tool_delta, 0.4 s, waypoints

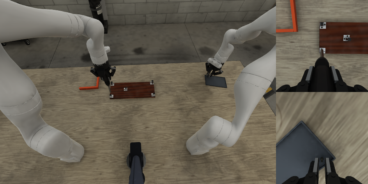R 530 770 663, 0 100 1, -63 0 77, 10. L -182 605 495, 0 100 5, 100 0 5, 28. Camera 813, 0 84 55, 100 0 0

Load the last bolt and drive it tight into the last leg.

R500500517500500497500 L500500499500500500472
